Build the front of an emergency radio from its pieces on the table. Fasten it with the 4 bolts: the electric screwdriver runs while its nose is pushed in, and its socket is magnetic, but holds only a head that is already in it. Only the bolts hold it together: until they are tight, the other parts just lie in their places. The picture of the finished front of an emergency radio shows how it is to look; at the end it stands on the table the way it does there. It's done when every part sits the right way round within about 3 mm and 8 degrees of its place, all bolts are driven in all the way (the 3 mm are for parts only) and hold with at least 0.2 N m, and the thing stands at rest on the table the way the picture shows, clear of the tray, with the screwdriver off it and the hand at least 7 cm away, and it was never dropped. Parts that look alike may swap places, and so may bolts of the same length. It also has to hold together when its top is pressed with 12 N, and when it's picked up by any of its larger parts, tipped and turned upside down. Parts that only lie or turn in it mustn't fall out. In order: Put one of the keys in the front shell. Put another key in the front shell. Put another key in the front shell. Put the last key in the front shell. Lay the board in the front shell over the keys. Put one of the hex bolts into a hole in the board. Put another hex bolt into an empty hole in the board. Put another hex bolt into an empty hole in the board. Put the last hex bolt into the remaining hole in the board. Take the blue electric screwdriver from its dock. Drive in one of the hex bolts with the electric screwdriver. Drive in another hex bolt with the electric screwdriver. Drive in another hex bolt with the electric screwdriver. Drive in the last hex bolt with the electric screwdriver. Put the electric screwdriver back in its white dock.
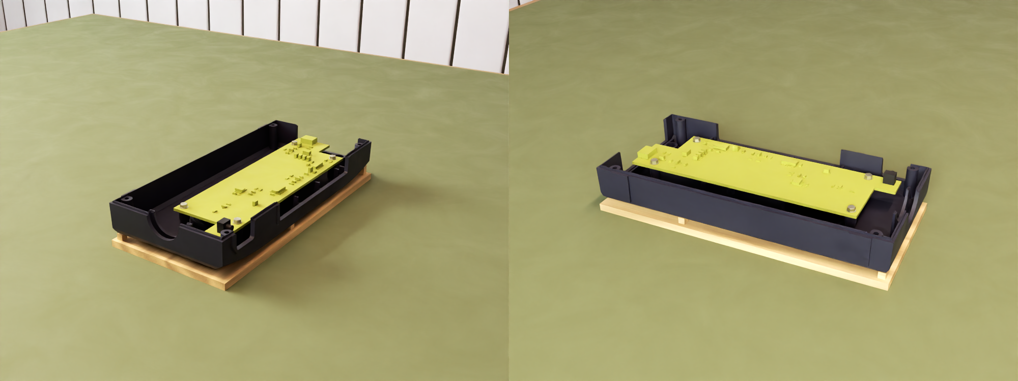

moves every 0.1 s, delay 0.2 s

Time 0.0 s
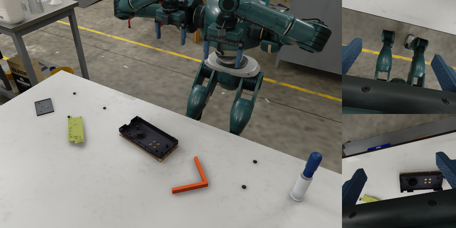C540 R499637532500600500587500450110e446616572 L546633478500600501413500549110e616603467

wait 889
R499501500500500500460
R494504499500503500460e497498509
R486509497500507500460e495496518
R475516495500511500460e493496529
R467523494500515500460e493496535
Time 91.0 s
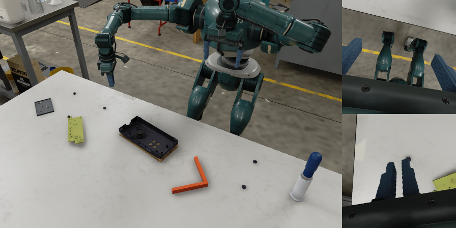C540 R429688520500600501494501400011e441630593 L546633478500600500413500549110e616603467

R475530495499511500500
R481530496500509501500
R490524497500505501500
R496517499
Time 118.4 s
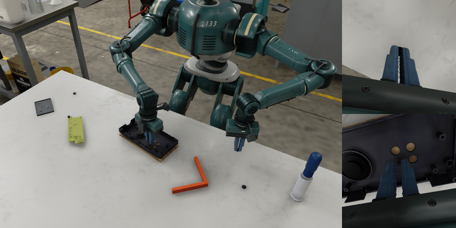C540 R479709456500600500576500435010e447644522 L559704438500600501401500516005e629637464

R487478511500504500500 L448497512500510501500
R480484517501506500500 L449496513500510501500
R475488520500507500500 L449495512500511500500e455500484
R471493524500509500500 L450496511500511500500
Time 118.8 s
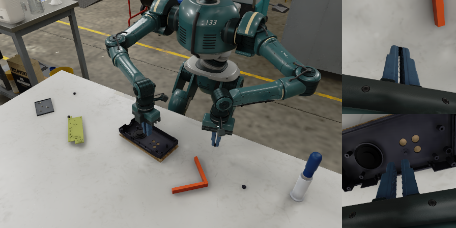C540 R474700460499600500573500432010e440638526 L538702443500600501405500530005e612639455

R467496528500510500500 L450496510500510500500
R464496530500511500500 L450495511500510501500
R462498533501512500500 L450496512499511501500
R462499533501512500500 L451497511499510500500
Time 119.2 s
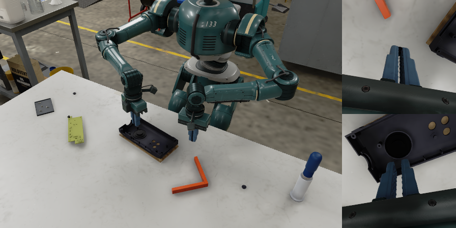C540 R460698472499600499562500422010e427638539 L516700448500600501411500545005e591639451

R461499534501512500500 L452499511500509500500
R460500535500512500500 L455503510500509501500
R459500534500512500500 L460508508500509501500
R458500534500512500500 L470516506500507500500
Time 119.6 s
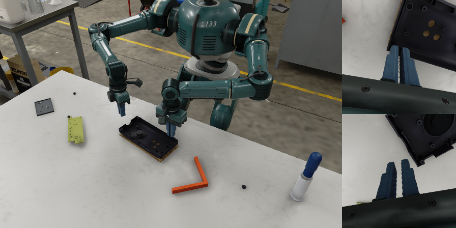C540 R444697487499600500547500412010e417637556 L496700453501600501418500557005e571639453

R459499535501512499500 L482522504
R460499536501512500500 L492523502499501501500
R460499536501512500500 L497519501
R461499535500512500500 L500511500
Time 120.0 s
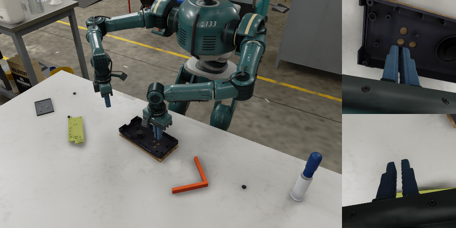C540 R426697502500600500531500405010e412637575 L487708455501600500422500563005e561643456

R460500535500513500500
R460500534500512500500
R458501534501512500500
R458501534501512500500
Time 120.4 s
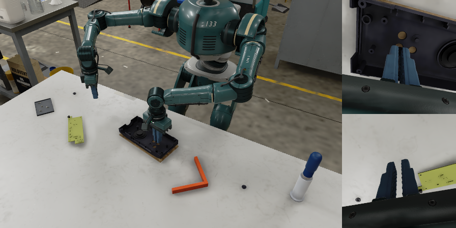C540 R409697517500600500513500401010e411636591 L487711455500600500422500563005e562645456

R459501534500512500500
R461501534500512501500
R461502533500512501500
R463505532500511500500
